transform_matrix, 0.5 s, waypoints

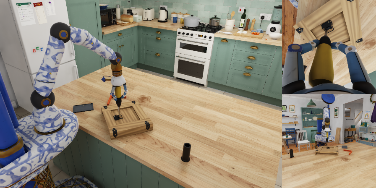R 464 -150 208, 3 -3 -100, 100 -2 3, 27, tips 0 -36 146, 13 5 145, -13 6 146. Base. Camera -382 -933 868, 70 51 -49, 59 -81 0
matrix: 0.023 0.999 0.031 0.464 0.999 -0.022 -0.026 -0.150 -0.025 0.031 -0.999 0.208; gripper: 0.027; thumb: 0.000 -0.036 0.146; index: 0.013 0.005 0.145; middle: -0.013 0.006 0.146
base: 0.000 0.000 0.000

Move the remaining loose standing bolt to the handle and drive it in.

matrix: 0.023 0.999 0.029 0.464 0.999 -0.022 -0.025 -0.150 -0.025 0.029 -0.999 0.206; gripper: 0.012; thumb: 0.000 0.001 0.128; index: -0.007 -0.018 0.126; middle: 0.012 -0.020 0.121
